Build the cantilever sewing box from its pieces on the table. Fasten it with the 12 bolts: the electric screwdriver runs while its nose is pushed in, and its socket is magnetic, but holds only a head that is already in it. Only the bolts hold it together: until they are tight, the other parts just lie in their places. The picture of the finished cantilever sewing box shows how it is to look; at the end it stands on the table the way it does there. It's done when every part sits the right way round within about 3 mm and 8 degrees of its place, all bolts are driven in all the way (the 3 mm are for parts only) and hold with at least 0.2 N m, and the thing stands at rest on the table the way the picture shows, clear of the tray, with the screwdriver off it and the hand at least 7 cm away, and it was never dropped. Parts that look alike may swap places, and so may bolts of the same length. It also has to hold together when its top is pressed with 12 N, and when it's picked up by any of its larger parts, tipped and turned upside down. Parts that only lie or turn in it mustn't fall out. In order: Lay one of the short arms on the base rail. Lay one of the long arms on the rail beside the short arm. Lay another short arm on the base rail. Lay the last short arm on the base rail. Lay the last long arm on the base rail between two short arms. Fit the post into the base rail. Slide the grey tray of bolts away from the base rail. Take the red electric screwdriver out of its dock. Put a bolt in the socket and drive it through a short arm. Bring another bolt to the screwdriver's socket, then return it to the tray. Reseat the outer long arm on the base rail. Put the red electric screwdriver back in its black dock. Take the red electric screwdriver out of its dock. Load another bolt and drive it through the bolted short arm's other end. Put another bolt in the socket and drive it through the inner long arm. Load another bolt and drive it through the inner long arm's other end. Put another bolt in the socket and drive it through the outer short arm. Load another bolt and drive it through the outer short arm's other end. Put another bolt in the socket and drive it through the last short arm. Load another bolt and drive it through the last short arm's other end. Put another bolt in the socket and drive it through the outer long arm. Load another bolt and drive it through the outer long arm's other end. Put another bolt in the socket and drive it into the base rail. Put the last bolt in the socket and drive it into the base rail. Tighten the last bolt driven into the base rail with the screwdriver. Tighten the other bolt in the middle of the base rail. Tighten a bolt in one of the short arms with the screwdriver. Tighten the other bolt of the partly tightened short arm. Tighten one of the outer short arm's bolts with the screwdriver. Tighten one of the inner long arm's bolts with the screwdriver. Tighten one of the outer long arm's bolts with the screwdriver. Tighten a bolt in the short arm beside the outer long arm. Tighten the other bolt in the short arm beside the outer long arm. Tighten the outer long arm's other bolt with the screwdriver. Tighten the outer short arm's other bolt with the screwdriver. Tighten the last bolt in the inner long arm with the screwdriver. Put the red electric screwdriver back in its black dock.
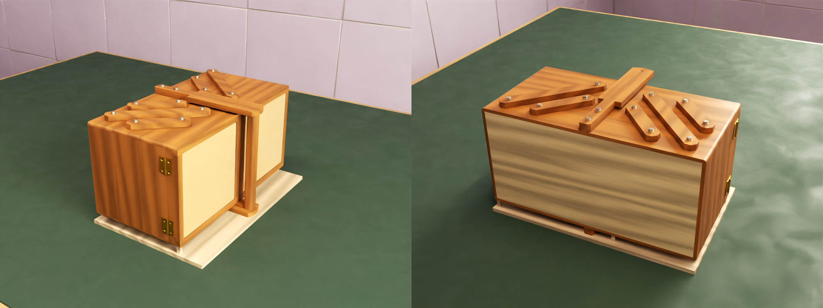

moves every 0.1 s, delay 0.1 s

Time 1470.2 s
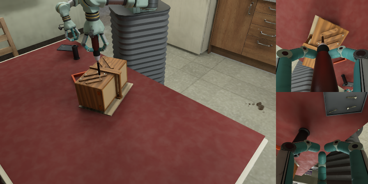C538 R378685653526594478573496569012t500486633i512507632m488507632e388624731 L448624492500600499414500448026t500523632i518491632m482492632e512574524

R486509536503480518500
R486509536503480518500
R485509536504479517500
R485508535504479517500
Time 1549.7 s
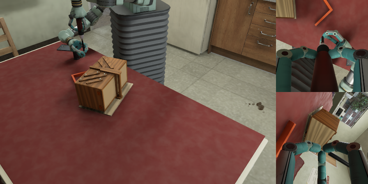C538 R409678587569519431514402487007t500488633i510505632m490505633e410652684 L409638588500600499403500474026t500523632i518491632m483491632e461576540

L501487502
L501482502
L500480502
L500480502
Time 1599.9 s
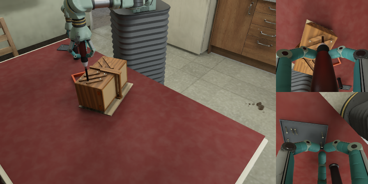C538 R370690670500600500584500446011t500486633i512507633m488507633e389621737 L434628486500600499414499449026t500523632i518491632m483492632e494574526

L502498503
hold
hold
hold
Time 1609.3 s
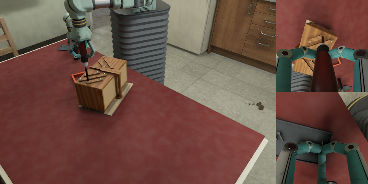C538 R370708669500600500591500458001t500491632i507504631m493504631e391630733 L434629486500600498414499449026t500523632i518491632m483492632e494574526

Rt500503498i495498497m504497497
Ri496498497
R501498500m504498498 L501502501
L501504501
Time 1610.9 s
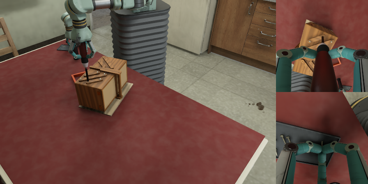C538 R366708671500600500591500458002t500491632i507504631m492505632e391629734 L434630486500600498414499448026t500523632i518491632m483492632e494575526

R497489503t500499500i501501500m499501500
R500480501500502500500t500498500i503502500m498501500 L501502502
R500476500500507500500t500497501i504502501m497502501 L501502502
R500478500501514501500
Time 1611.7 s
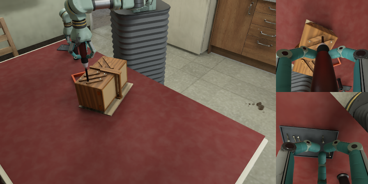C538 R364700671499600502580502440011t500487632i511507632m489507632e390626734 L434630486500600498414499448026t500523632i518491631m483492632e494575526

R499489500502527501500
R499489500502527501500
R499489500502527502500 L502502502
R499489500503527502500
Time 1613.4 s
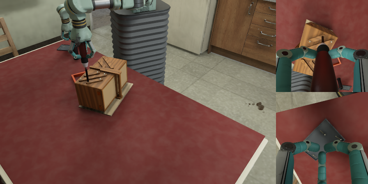C538 R363691671499599510509511401011t500486632i512507632m489507632e388623730 L434630486500600499414499449026t500523632i518491632m483492632e494575526

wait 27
R502505504500502500500 L501497502
R504514508500505500500 L501494502
R506526514500509500500 L500489502
R508536518500512500500 L500483503
R507538518500511500500 L500478503
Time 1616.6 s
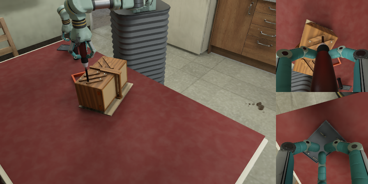C538 R363694672499599511505511401011t500486632i512507632m489507632e389625731 L434629486500600499414499449026t500523632i518491632m483492632e494575526

R506535514500508500500 L502478504
R504527508 L502483503
R503521504
R502516501500501501500
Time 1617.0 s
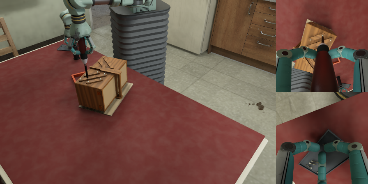C538 R365705676501599511496511401011t500486632i512507632m489507632e392631734 L434624486500600499414499449026t500523632i518491632m483492632e493572527

R501512502t500501500i500499500
R501508502t500501499i498499499m501499499 L501496502
R501506502t500503499i496497497m504497497
R501506502t500504499i493496496m507496496
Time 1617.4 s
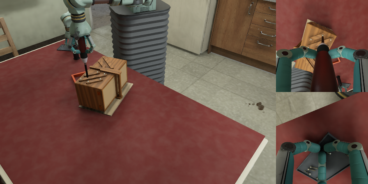C538 R365709677500599511495511401010t500487631i511506632m489507632e393634733 L434623486500600499414499449026t500523632i518491632m483492632e493571527

hold
R501505500
R501501501t500499503i499500500m501500500
hold
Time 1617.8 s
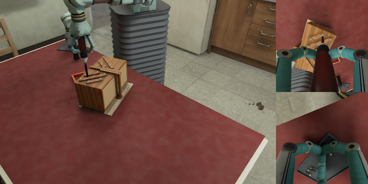C538 R365709677500599511495511401001t500491628i507503630m493504630e393634733 L434623486500600499414499449026t500523632i518491632m483492632e493571527

R501502501
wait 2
Lm517509487
hold
R501500501
R501496501
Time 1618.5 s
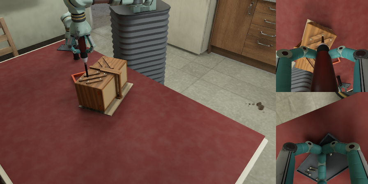C538 R365709676500599511495511401001t500491628i507504630m493504630e393634733 L434623486500600499414499449026t500523632i518491632m483491632e493571527

R501492501t500500502
R501489502
R501484502t500501501i498499500m502499500
R501501501i498499499
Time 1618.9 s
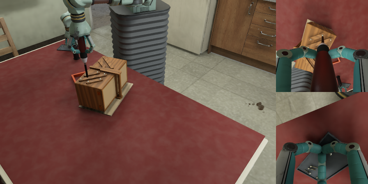C538 R365708676500599511495511401001t500491630i507504630m493504630e393633733 L434623486500600499414499449026t500523632i518491632m483491632e493571527

Rt500501500m502499499
Rt500502500i497499499m503499499
hold
hold
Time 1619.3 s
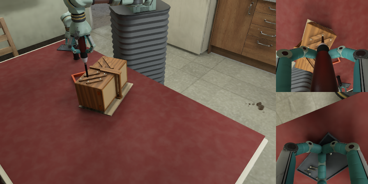C538 R365708676500599511495511401001t500491631i507504631m493504631e393634733 L434623486500600499414499449026t500523632i518491632m483491632e493571527

Rt500502499i496498498m503498498
hold
hold
hold
R501498502 L501498502
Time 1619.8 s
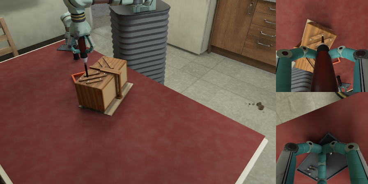C538 R365709676500599511495511401000t500492631i507503632m493504632e393634733 L434623486500600499414499449026t500523632i518491632m483491632e493571527

R501497503499500500500
R501492503 L501499502
R500486502
R500481501
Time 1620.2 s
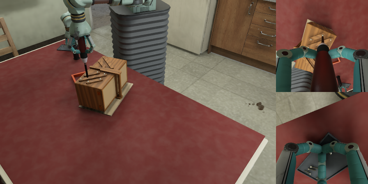C538 R365708677500599511495511401000t500492631i507503632m493504632e393633734 L434623486500600499414499449026t500523632i518491632m483491632e493571527

R500480501
R501484501
hold
hold
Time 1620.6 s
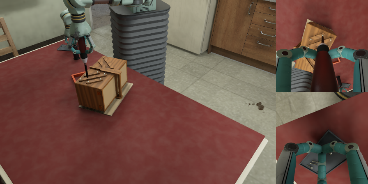C538 R365703677500599510495510401000t500492631i507503632m493504632e392630735 L434623486500600499414499449026t500523632i518491632m483491632e493571527

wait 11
Lm517510487
hold
hold
hold
hold
hold
hold
R500495501 L498495508
R500487501 L492493518499500500500
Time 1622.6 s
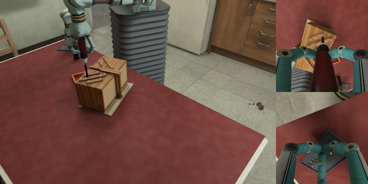C538 R365702677500599510495510401000t500492631i507503632m493504632e392630735 L434623486500600499414499449026t500523632i518491632m483492632e493571527

R503481496499498497500 L484491532
R509477489497495493500 L476492546499500501500
R516478480495491488500 L472494555
R521480473493488485500 L472496561
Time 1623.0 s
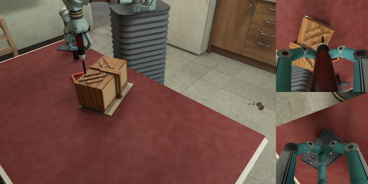C538 R367696674505600508499508400000t500492631i507503632m493504632e390627734 L428622497500600498414499449026t500523632i518491632m483492632e493570527

R524483468491486482500 L473498563
R525483464489485481500 L474499565
R525483463488485481500 L475500567
R525481462487485481500 L477502570
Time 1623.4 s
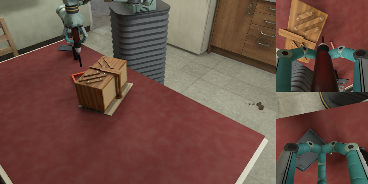C538 R373692665520598502512499401000t500492631i507503632m493504632e389627730 L421622513499600498414498449026t500523632i518491632m483492632e492570527

R526481462486486482500 L479503571
R527480460484487482500 L480503571
R527479459483488483500 L482502571
R527479458482488483500 L484501571
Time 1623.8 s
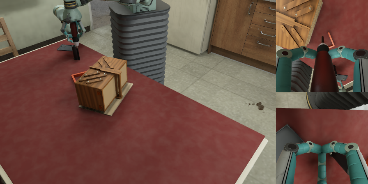C538 R381687652538592492525482405000t500492631i507503632m493504632e388627722 L415624533499600497414498449026t500523632i518491632m483492632e487570529

R526479457481489484500 L486500571
R526481456480490485500 L488500571
R525483456479491486500 L490501570
R525485457478492486500t500502499 L492501570
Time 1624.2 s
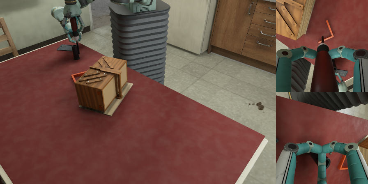C538 R390680637556580479531457415000t500492631i507503632m493504632e389630713 L410625557499600498414498449026t500523632i518491632m483492632e476570533

R524486457477493487500 L495502571
R523487456476495487500 L499503572501500500500
R522488455475496489500m504498498 L501504570
R522489455475498489500 L501507565501500499500
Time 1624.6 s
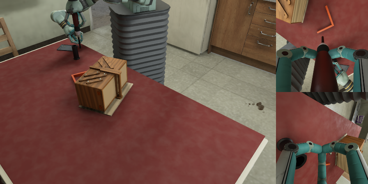C538 R396677625566568467530437428000t500492631i507503632m493504632e391634707 L409626575499600498414498449026t500523632i518491632m483492632e469570536

R521492455474499491500 L501509551
R520496455474500491500 L501511534
R519501455474502493500 L501509518
R519504454474503493500
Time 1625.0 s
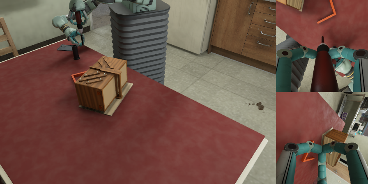C538 R402674611572550453524418448000t500492631i507503632m493504632e396640699 L409629590500600498414499448026t500523632i518491632m483491632e460572542

R518506453474505494500
R517507453474506495500 L501499501
R515507458476507496500
R513506464480507497500
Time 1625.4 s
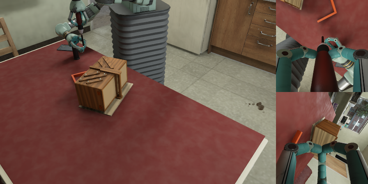C538 R406676596573532439517406471000t500492631i507503632m493504632e403647690 L409631590500600498414499449026t500523632i518491632m483491632e459573542

R509504475485506498500
R506501485 Li481511484
R504500494495502500500
hold
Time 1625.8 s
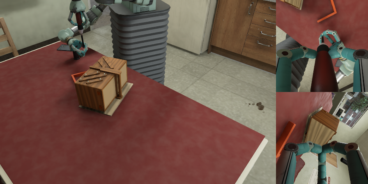C538 R409678587570520431514402485000t500492631i507503632m493504632e409651684 L409631590500600499414500449026t500523632i518491632m483491632e459573542

hold
hold
hold
hold
hold
hold
hold
hold
hold
hold
hold
hold
hold
hold
hold
hold
hold
hold
hold
hold
hold
hold
hold
hold
hold
hold
hold
hold
hold
hold
hold
hold
Lt500485490
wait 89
Li481511485
hold
hold
hold
hold
hold
hold
hold
hold
hold
hold
hold
hold
hold
hold
hold
hold
hold
hold
hold
hold
hold
hold
hold
hold
hold
hold
hold
hold
hold
hold
hold
hold
hold
hold
hold
hold
hold
hold
hold
hold
Lm516511488
hold
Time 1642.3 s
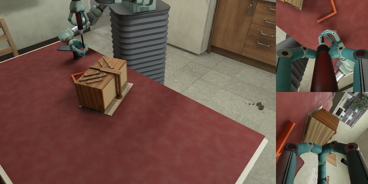C538 R409678587569519431514402486000t500492631i507503632m493504632e409652683 L409631590500600499414500449026t500523632i518491632m483491632e459573542

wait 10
Lm517510488
hold
hold
hold
hold
hold
L501499501500502500500
L502503499500511500500
L503507497500521500500
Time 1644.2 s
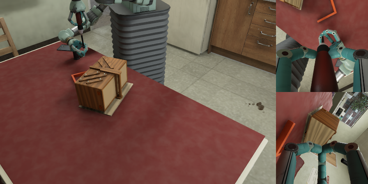C538 R409678587569519431514402486000t500492631i507503632m493504632e409652683 L409631590500600499414500449026t500523632i518491632m483492632e459573542

L503509494500528500500
L503509494500529500500
L503508495500524500500
L502506498500517500500
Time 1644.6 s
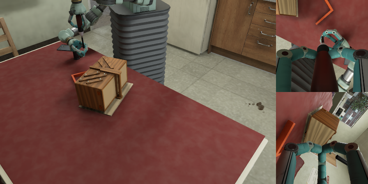C538 R409678587569519431514402486000t500492631i507503632m493504632e409652683 L409634588500600499404500473026t500523632i518491632m483492632e460574541

L501504500
hold
L501500501
hold
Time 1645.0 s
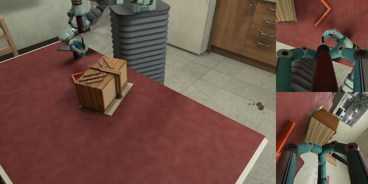C538 R409678587569519431514402486000t500492631i507503632m493504632e409652683 L410636588500600499401500484026t500523632i518491632m483492632e461575540

hold
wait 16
Li482512485m517510487
hold
hold
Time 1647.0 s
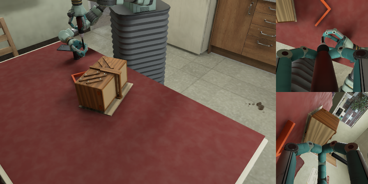C538 R409678587569519431514402486000t500492631i507503632m493504632e409652683 L410636588500600499401500484026t500523632i518491632m483492632e461575540

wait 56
L500499501
hold
L501500501
hold
hold
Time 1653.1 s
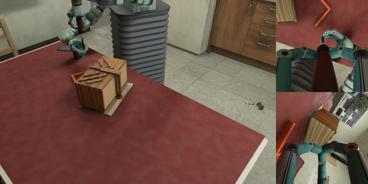C538 R409678587569519431514402486000t500492631i507503632m493504632e409652683 L410636587500600499401500484026t500523632i518491632m483492632e461575540

L501499502
L501499502
L501500502
hold
hold
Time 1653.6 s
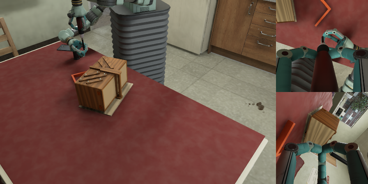C538 R409678587569519431514402486000t500492631i507503632m493504632e410652684 L410637588500600499401500484026t500523632i518491632m483492632e461575540

R501498502 L501499501
hold
hold
hold
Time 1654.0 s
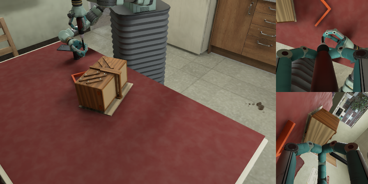C538 R409678587569519431514402486000t500492631i507503632m493504632e410652684 L410637587500600499401500484026t500523632i518491632m483492632e461575540

hold
L501498502
hold
hold
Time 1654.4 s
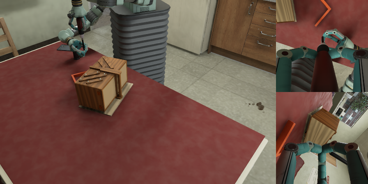C538 R409678587569519431514402486000t500492631i507503632m493504632e409652683 L410637587500600499401500484026t500523632i518491632m483492632e461576540

hold
hold
hold
hold
hold
hold
hold
hold
hold
hold
hold
hold
hold
Li482511485
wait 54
Lt500485489
hold
L500498501
hold
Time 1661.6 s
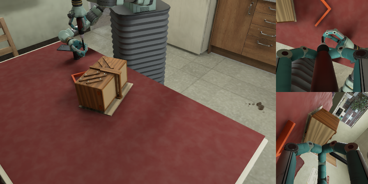C538 R409678587569519431514402486000t500492631i507503632m493504632e409652683 L410637588500600499401500484026t500523632i518491632m483492632e461576540

L499498501
hold
hold
L500498501
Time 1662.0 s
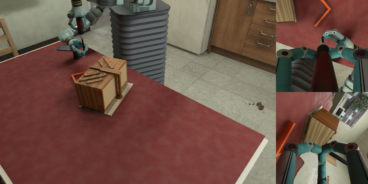C538 R409678587569519431514402486000t500492631i507503632m493504632e409652684 L409637587500600499401500484026t500523632i518491632m483492632e461576540

L500498501500500501500
hold
hold
hold
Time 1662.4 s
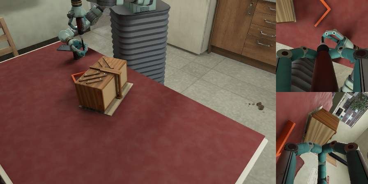C538 R409678587569519431514402486000t500492632i507503632m493504632e409652684 L409637587500600499401500484026t500523632i518491632m483491632e461576540

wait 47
Li482511486
hold
hold
hold
hold
hold
hold
hold
hold
